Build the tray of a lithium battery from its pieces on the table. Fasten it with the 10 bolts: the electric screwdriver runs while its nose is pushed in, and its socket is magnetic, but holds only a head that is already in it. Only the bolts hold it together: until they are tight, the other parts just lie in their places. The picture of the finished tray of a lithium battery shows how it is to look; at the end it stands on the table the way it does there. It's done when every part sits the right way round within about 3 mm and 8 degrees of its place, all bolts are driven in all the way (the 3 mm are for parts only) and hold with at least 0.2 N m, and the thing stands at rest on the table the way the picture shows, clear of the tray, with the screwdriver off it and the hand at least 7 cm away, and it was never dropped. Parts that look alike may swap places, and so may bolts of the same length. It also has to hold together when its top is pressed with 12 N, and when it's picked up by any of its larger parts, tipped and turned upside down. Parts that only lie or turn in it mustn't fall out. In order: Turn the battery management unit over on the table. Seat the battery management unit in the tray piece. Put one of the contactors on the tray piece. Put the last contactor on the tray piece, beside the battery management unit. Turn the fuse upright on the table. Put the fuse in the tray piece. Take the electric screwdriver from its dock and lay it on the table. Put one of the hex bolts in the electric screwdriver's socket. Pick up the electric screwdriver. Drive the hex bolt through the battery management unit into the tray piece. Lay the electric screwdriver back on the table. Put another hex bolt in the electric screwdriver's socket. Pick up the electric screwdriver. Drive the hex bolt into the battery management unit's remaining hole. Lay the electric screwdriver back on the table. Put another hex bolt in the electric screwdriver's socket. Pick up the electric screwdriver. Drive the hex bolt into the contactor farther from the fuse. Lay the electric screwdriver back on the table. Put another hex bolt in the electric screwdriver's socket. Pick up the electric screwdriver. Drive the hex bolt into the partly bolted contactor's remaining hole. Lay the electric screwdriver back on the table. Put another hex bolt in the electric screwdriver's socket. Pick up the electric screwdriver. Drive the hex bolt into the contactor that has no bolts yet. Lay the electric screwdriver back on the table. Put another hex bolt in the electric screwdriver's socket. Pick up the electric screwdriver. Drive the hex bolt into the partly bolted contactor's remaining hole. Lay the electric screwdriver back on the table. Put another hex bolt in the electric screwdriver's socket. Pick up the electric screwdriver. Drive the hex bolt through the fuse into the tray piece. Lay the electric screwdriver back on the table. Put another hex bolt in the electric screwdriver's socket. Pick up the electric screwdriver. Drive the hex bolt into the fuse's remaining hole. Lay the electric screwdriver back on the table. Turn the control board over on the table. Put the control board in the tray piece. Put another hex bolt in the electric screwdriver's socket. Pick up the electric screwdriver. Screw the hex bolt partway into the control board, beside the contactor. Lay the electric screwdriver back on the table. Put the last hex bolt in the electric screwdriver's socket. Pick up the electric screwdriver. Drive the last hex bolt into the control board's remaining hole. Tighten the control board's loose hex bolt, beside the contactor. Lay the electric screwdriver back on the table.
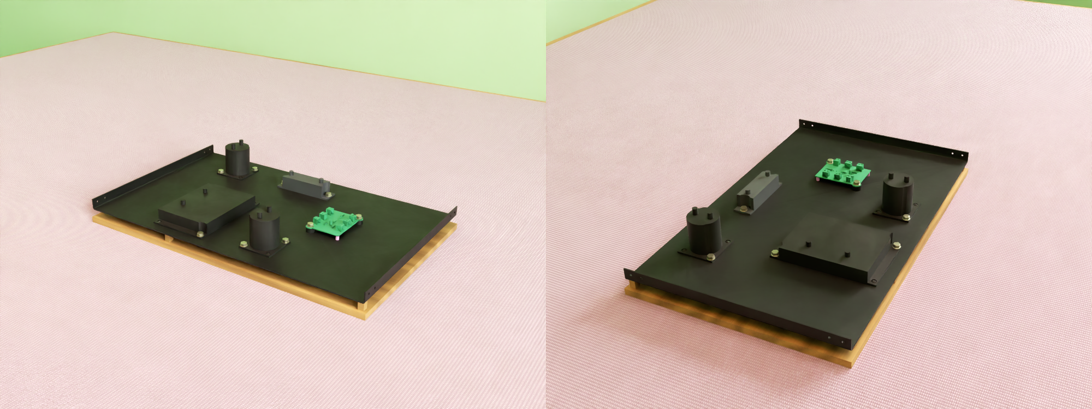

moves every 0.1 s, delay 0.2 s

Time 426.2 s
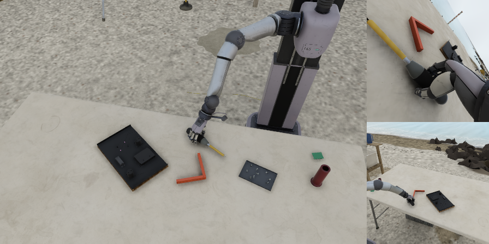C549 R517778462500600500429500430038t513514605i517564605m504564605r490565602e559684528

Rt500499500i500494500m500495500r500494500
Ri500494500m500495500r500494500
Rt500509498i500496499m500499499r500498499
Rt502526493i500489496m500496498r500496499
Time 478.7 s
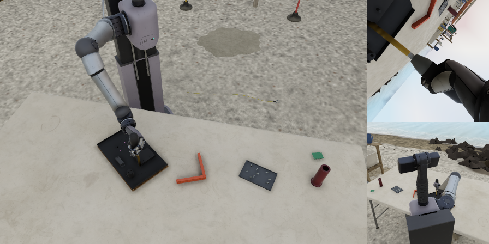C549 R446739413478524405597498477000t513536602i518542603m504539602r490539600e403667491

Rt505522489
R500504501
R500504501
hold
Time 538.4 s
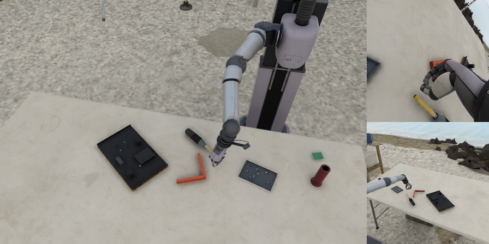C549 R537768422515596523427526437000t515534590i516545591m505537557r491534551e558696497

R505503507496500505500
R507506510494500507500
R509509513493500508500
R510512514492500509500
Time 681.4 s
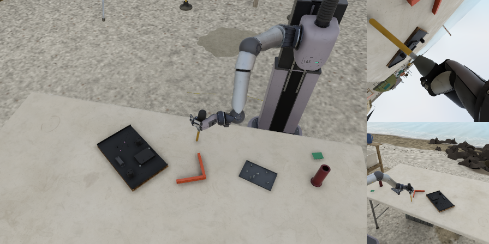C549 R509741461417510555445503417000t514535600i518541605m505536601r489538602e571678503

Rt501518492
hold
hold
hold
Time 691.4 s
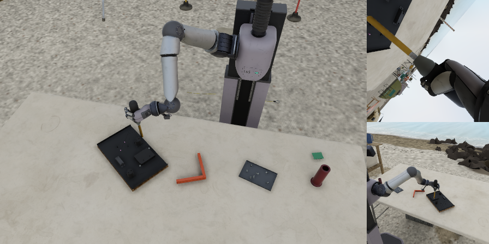C549 R440724457419523554445502417000t513534601i517539604m504535601r489538602e490658504

hold
hold
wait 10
R502501501
R502509501499500502500
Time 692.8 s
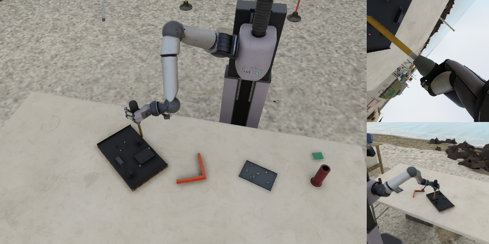C549 R440724457419523554445502417000t513534601i517539604m504535601r489538602e490658504

R502517501499500503500e497514490
R501521500499500503500
R501522500
R501522500
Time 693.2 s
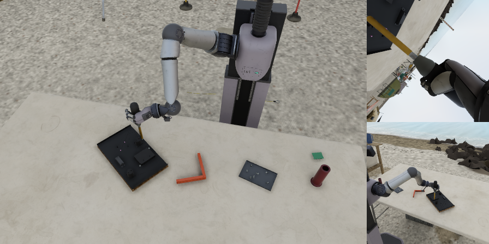C549 R440729457418521554445500417000t513534601i517539604m504535601r489538602e490662501

R501520500
R501512500
R501505500i497474483
hold
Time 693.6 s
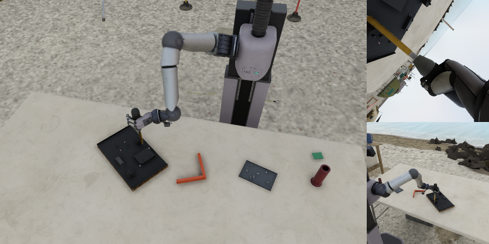C549 R439736457418520554445499417000t513534601i517539604m504535601r489538602e490666498

hold
hold
R501498501500500500500
hold
R502499501
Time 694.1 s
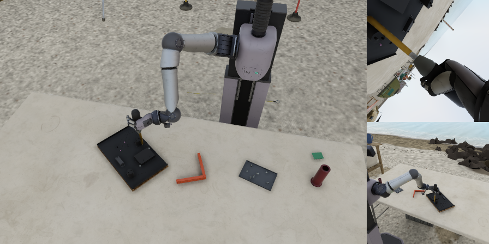C549 R439737457418520554445499417000t513534601i517539604m504535601r489538602e490667497

R503501501
R503503500
R502504500
hold
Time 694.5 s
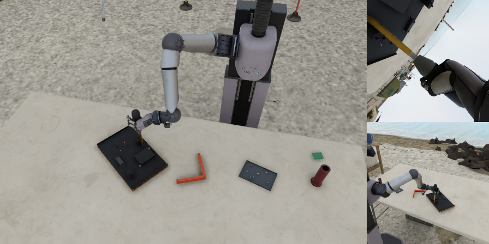C549 R440738457418520554445499417000t513534601i517539604m504535601r489538602e490667497

hold
R501498501
hold
hold
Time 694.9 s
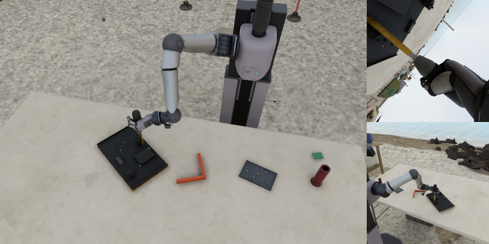C549 R440738457418520554445499417000t513534601i517539604m504535601r489538602e490668497

hold
hold
hold
hold
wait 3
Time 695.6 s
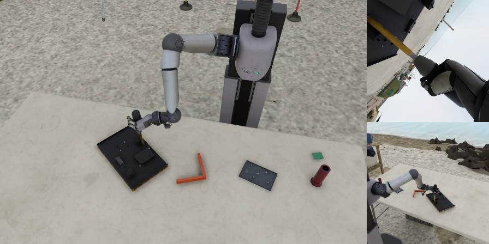C549 R440738457418520554445499417000t513534601i517539604m504535601r489538602e490667497

hold
hold
hold
hold
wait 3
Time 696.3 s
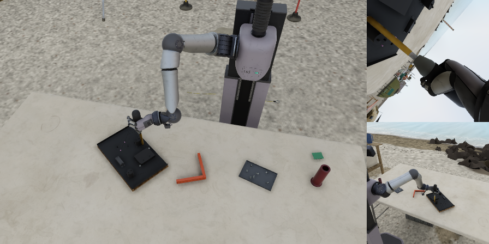C549 R440738457418520554445499417000t513534601i517539604m504535601r489538602e490667497

hold
hold
R501497501
R501494501
R501493501
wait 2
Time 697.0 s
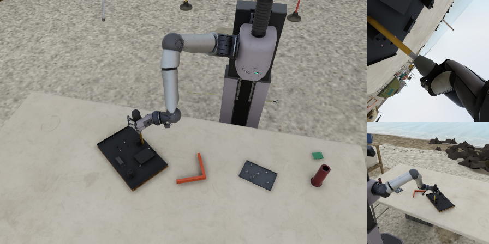C549 R440737457418520554445499417000t513534601i517539604m504535601r489538602e490667497

hold
hold
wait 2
Rt502516494
hold
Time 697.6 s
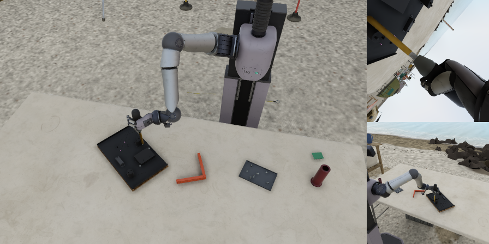C549 R440737457418520554445499417000t513534601i517539604m504535601r489538602e490666497

hold
hold
hold
hold
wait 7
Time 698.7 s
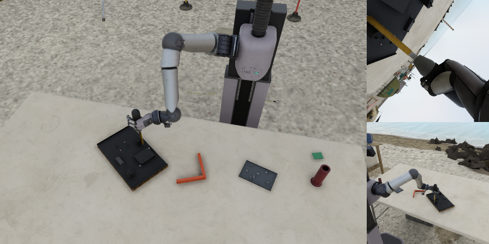C549 R440737457418520554445499417000t513534601i517539604m504535601r489538602e490666497

hold
hold
hold
hold
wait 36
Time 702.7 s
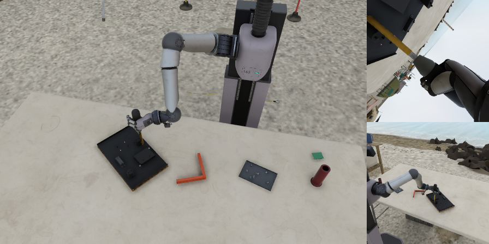C549 R440737457418520554445499417000t513534601i517539604m504535601r489538602e490666497

hold
R502497503
R502497505
R501497506
R500498505
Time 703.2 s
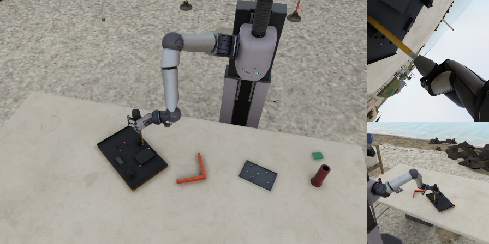C549 R440736458418520554445499417000t513534601i517539604m504535601r489538602e490666498

R499499504
R499500503
hold
hold
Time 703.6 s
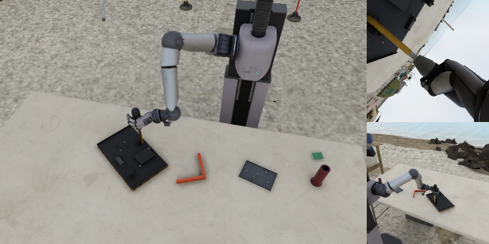C549 R439737459418520554445499417000t513534601i517539604m504535601r489538602e489666498

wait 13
R501499501
R501501502
R502502502
R502502502
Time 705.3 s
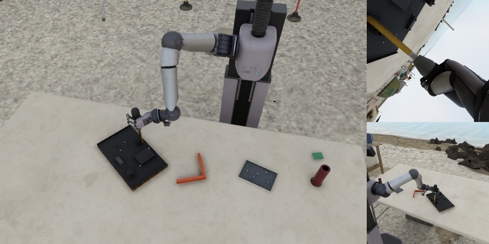C549 R439737459418520554445499417000t513534601i517539604m504535601r489538602e489666498

hold
hold
hold
hold
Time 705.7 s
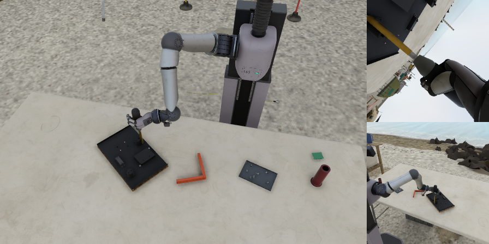C549 R439738460418520554445499417000t513534601i517539604m504535601r489538602e489667498

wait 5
R502500501
R502502501
R502503501
R501504500
R501505500
hold
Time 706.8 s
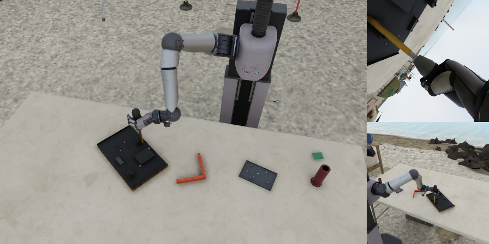C549 R439739460418520554445499417000t513534601i517539604m504535601r489538602e489667498

R500502501
hold
hold
R501502501
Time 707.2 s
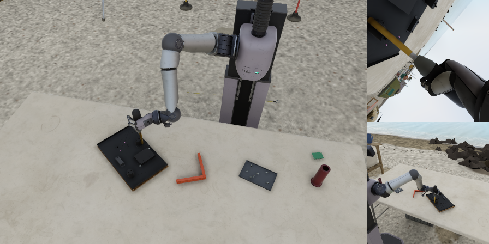C549 R439740460418521554445499417000t513534601i517539604m504535601r489538602e489668498

hold
R501503501
hold
hold
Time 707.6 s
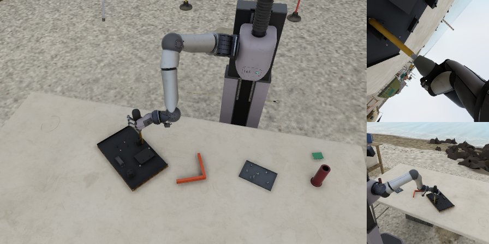C549 R439740460418521554445499417000t513534601i517539604m504535601r489538602e489668498

hold
hold
R501503501
hold
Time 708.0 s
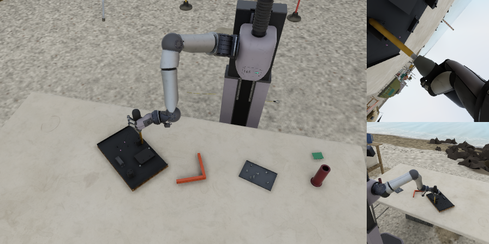C549 R439740460418521554445499417000t513534601i517539604m504535601r489538602e489668498

hold
hold
hold
R501503501
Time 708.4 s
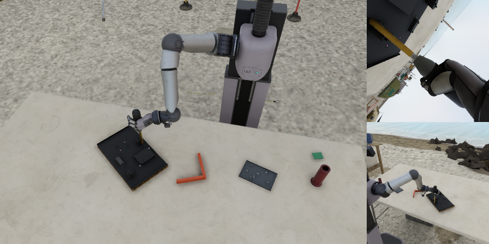C549 R439740460418521554445499417000t513534601i517539604m504535601r489538602e489668497

hold
hold
hold
hold
